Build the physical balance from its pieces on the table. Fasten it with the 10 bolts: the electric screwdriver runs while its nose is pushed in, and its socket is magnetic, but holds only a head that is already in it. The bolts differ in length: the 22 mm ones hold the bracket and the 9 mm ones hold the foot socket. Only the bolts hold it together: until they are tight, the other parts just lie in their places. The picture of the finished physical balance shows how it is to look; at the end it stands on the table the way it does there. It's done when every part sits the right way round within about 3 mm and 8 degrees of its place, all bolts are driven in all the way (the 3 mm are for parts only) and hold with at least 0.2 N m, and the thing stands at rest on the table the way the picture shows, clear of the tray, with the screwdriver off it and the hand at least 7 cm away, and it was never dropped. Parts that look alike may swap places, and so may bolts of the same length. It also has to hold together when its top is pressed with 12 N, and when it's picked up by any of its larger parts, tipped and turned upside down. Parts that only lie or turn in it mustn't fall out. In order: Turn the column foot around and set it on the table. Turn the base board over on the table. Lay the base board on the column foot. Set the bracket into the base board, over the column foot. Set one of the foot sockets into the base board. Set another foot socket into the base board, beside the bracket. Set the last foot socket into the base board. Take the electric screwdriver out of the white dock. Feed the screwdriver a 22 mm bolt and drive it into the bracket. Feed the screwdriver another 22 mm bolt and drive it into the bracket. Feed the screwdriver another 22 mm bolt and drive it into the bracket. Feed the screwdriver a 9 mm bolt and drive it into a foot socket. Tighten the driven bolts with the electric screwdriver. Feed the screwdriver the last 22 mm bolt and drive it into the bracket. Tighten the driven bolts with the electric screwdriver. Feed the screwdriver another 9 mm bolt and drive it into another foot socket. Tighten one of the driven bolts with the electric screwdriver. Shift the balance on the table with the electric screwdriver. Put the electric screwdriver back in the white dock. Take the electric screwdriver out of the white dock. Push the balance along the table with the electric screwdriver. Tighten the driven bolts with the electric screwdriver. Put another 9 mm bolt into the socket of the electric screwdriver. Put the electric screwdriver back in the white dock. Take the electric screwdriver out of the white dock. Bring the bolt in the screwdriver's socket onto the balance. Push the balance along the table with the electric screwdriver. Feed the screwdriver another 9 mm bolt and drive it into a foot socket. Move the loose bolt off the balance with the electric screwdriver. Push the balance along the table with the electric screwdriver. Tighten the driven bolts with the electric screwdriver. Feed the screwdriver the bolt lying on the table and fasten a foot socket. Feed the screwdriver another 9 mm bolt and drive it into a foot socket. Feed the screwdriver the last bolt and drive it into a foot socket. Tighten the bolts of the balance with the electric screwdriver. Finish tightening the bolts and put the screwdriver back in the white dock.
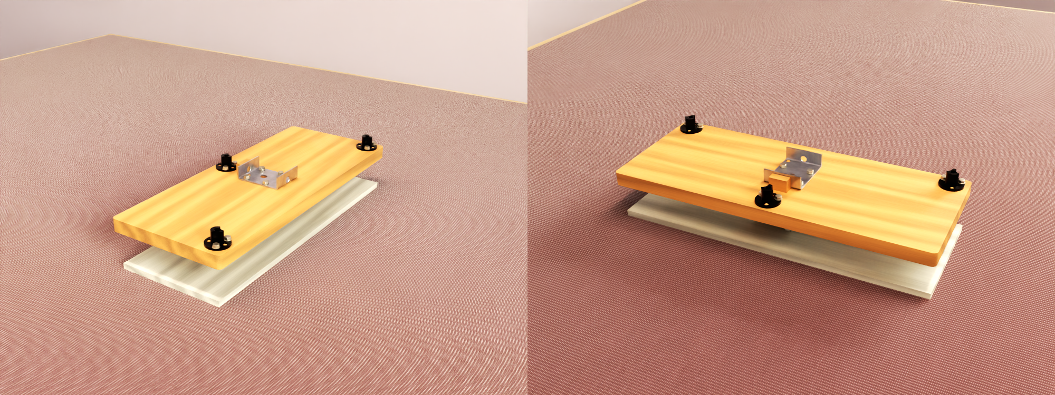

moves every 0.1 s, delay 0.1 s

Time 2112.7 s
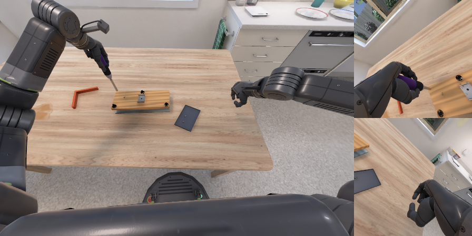C558 R564602334499600500493500600002t518534607i518560608m507543574r490540566l479539560e630541264 L417580367498600492519493402022t515472623i524436625m505434624r490457556l478458550e389563283 E497553

hold
hold
hold
hold
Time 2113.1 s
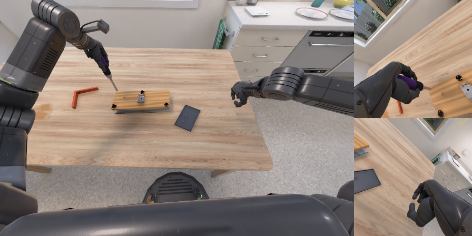C558 R564602334499600500493500600002t518534607i518560608m507543574r490540566l479539560e630541264 L417580367498600492519493402022t515472623i524436625m505434624r490457556l478458550e389563283 E497553

hold
hold
hold
Li499511496
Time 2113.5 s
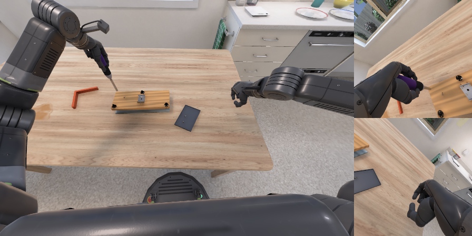C558 R564602334499600500493500600002t518534607i518560608m507543574r490540566l479539560e630541264 L417580367498600492519493402022t515472623i524436625m505434624r490457556l478458550e389563283 E497553

hold
hold
Li498510497
hold
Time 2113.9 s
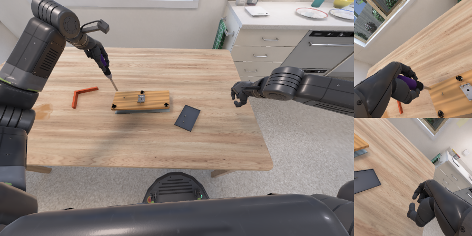C558 R564602334499600500493500600002t518534607i518560608m507543574r490540566l479539560e630541264 L417580367498600492519493402022t515472623i524437625m505434624r490457556l478458550e389563283 E497553

hold
hold
hold
hold
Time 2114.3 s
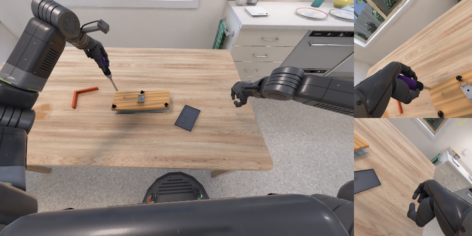C558 R564602334499600500493500600002t518534607i518560608m507543574r490540566l479539560e630541264 L417580367498600492519493402022t515472623i524436625m505434624r490457556l478458550e389563283 E497553

hold
L503497497
L506498495
L511498492
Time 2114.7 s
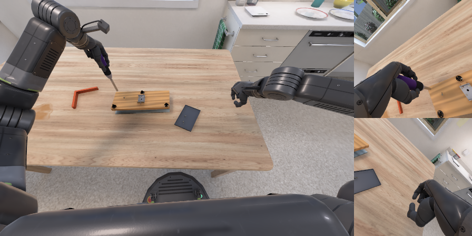C558 R564602334499600500493500600002t518534607i518560608m507543574r490540566l479539560e630541264 L418580367498600492519493402022t515472623i524436625m505434624r490457556l478458550e389563283 E497553

L515498490
L518497489
L519497488
L518498488
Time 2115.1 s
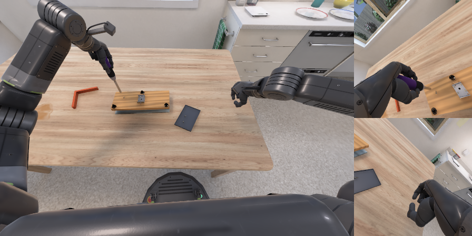C558 R564602334499600500493500600002t518534607i518560608m507543574r490540566l479539560e630541264 L424580363497600493519493402022t515472623i524436625m505434624r490457556l478458550e389564283 E497553

L517499489
L513501491
L508504493
L503506496
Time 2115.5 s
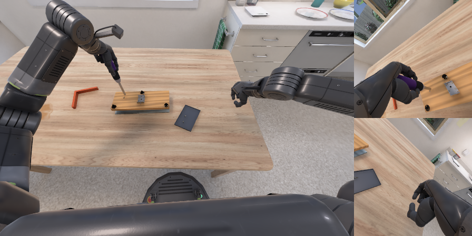C558 R564602334499600500493500600002t518534607i518560608m507543574r490540566l479539560e630542264 L430581360497600493519493402022t515472623i524436625m505434624r490457556l478458550e390565284 E497553

L500507498
L499507499
L498507499t501479493
L496505499
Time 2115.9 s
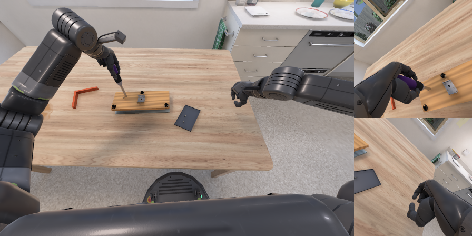C558 R564602334499600500493500600002t518534607i518560608m507543574r490540566l479539560e630541264 L430585359498600492519493402022t515472623i524436625m505434624r490457556l478458550e390567283 E497553

L493501499
L490498499
L489498499
L489498500
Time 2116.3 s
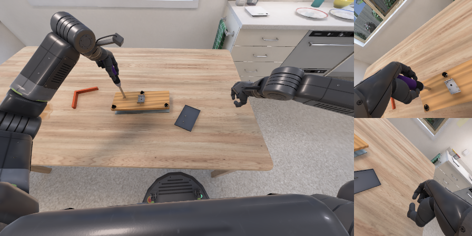C558 R564602334499600500493500600002t518534607i518560608m507543574r490540566l479539560e630541264 L427586359497600492519493402022t515472623i524436625m505434624r490457556l478458550e389568282 E497553

L489498500
L489497500
L488498500
L489498500
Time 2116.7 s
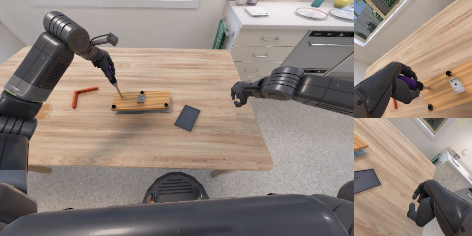C558 R564602334499600500493500600002t518534607i518560608m507543574r490540566l479539560e630541264 L422586359497600492519493402022t515472623i524436625m505434624r490457556l478458550e387567280 E497553

L489498500
L489498500
L488498500e494496495
L487498500i497511496
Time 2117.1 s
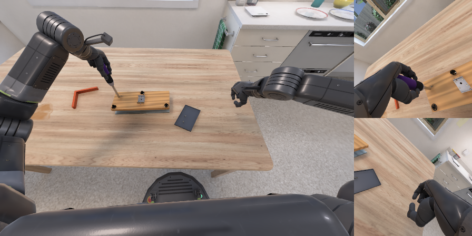C558 R564602334499600500493500600002t518534607i518560608m507543574r490540566l479539560e630542264 L419586360498600492519493402022t515472623i524436625m505434624r490457556l478458550e385567278 E497553

L487498500
L487497500
L486496500
L488491500
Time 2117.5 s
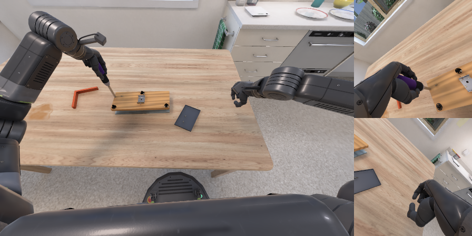C558 R564602334499600500493500600002t518534607i518560608m507543574r490540566l479539560e630541264 L413585360498600492519493402022t515472623i523436625m505434624r490457556l478458550e383566276 E497553

L493485500
L502483502
L511486506
L516492507
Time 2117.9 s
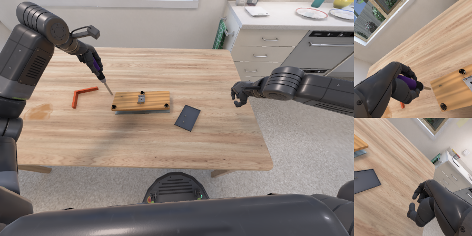C558 R564602334499600500493500600002t518534607i518560608m507543574r490540566l479539560e630541264 L413581362498600492519493402022t515472623i523436625m505434624r490457556l478458550e384564278 E497553

L515495507
L510497504
L504497501
hold
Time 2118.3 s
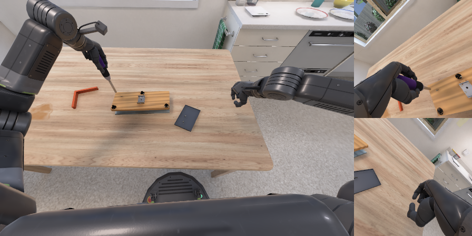C558 R564602334499600500493500600002t518534607i518560608m507543574r490540566l479539560e630541264 L417580364497600492519493402022t515472623i523436625m505434624r490457556l478458550e387563281 E497553

hold
hold
hold
hold
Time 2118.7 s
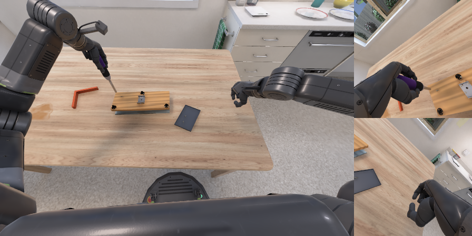C558 R564602334499600500493500600002t518534607i518560608m507543574r490540566l479539560e630541264 L417580364498600492519493402022t515472623i523436625m505434624r490457556l478458550e387563281 E497553

hold
hold
hold
hold
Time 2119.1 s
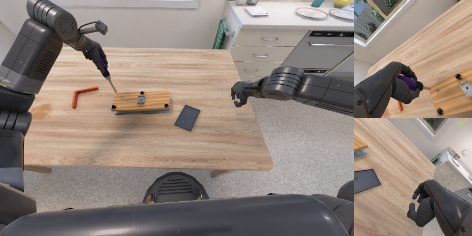C558 R564602334499600500493500600002t518534607i518560608m507543574r490540566l479539560e630541264 L417580364498600492519493402022t515472623i523436625m505434624r490457556l478458550e387563281 E497553

hold
hold
hold
hold
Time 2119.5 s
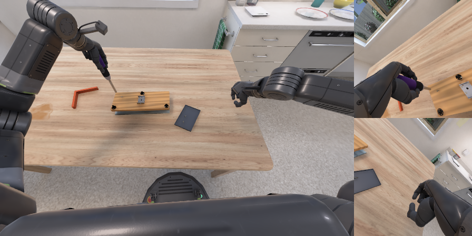C558 R564602334499600500493500600002t518534607i518560608m507543574r490540566l479539560e630541264 L417580364498600492519493402022t515472623i523436625m505434624r490457556l478458550e387563281 E497553

hold
hold
hold
hold
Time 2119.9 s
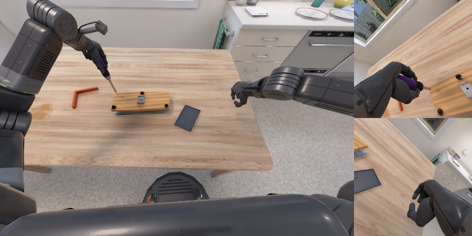C558 R564602334499600500493500600002t518534607i518560608m507543574r490540566l479539560e630541264 L417580364498600492519493402022t515472623i523436625m505434624r490457556l478458550e387563281 E497553

hold
Lt500479493
hold
hold
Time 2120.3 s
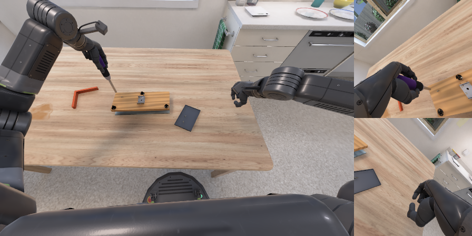C558 R564602334499600500493500600002t518534607i518560608m507543574r490540566l479539560e630541264 L417580364498600492519493402022t515472623i523436625m505434624r490457556l478458550e387563281 E497553

Lt501479493
hold
hold
hold
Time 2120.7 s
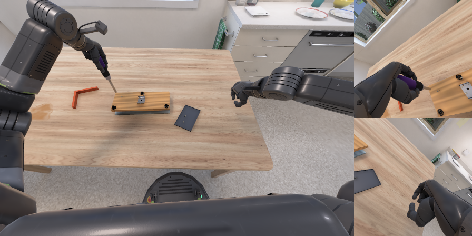C558 R564602334499600500493500600002t518534607i518560608m507543574r490540566l479539560e630541264 L417580364498600492519493402022t515472623i523436625m505434624r490457556l478458550e387563281 E497553

hold
hold
hold
hold
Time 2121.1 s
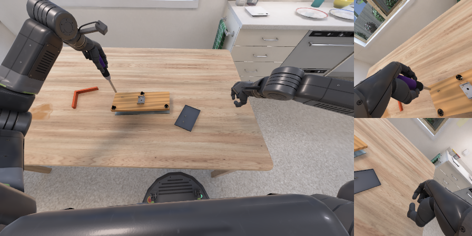C558 R564602334499600500493500600002t518534607i518560608m507543574r490540566l479539560e630541264 L417580364498600492519493402022t515472623i523436625m505434624r490457556l478458550e387563281 E497553

hold
L501498499
L505498499
L510498498
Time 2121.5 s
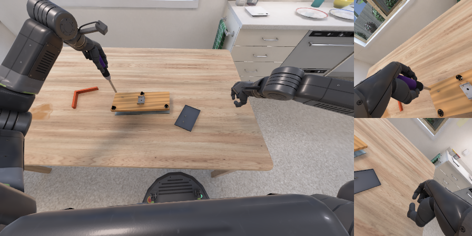C558 R564602334499600500493500600002t518534607i518560608m507543574r490540566l479539560e630541264 L417580364498600492519493402022t515472623i523436625m505434624r490457556l478458550e387563281 E497553

L514499498
L515500498
L511502498
L505505498
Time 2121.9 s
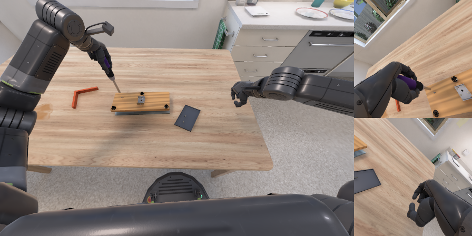C558 R564602334499600500493500600002t518534607i518560608m507543574r490540566l479539560e630541264 L422580364498600492519493402022t515472623i523436625m505434624r490457556l478458550e389564283 E497553

L501507498
L500508498
L500507498
L500506497
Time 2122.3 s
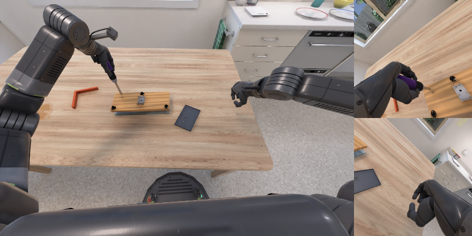C558 R564602334499600500493500600002t518534607i518560608m507543574r490540566l479539560e630541264 L423584363497600492519493402022t515472623i523436625m505434624r490457556l478458550e389566283 E497553

L500503494
L500502491
L500500489
L501499488
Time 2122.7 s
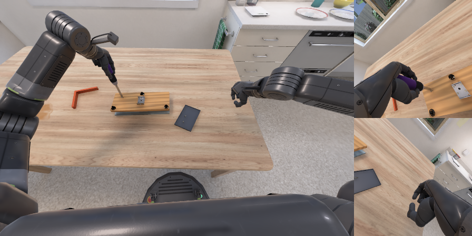C558 R564602334499600500493500600002t518534607i518560608m507543574r490540566l479539560e630541264 L423586360497600492519493402022t515472623i523436625m505434624r490457556l478458550e387567280 E497553

L501498488
L501498489
L501498489
L500498489
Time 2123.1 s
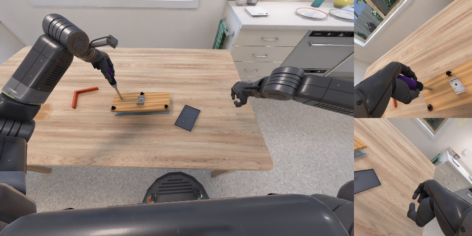C558 R564602334499600500493500600002t518534607i518560608m507543574r490540566l479539560e630542264 L424586357497600493519493402022t515472623i523436625m505434624r490457556l478458550e386568279 E497553

L500498488e493498494
L500497488
L501497488
L501498488
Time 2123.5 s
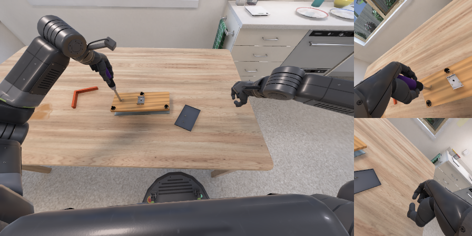C558 R564601334499600500493500600002t518534607i518560608m507543574r490540566l479539560e630541264 L424586352497600493519493402022t515472623i523436625m505434624r490457556l478458550e383567276 E497553

L501498488
L501498488
L501498488
L501498488
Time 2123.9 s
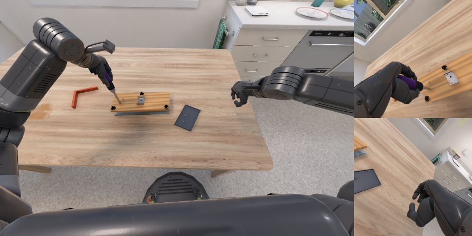C558 R564601334499600500493500600002t518534607i518560608m507543574r490540566l479539560e630541264 L425586347497600492519493402022t515472623i523436625m505434624r490457556l478458550e381568273 E497553

L501497488
L501498488
L501498488
L501498487
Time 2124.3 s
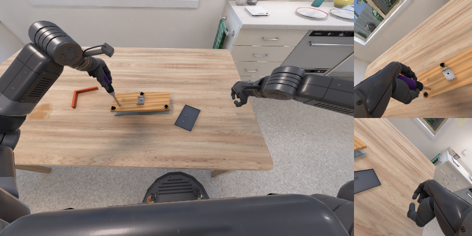C558 R564601334499600500493500600002t518534607i518560608m507543574r490540566l479539560e630541264 L425586343497600493519493402022t515472623i523436625m505434624r490457556l478458550e380568272 E497553

L501498486
L502497485
L501493485i499510497m501510497
L501489488
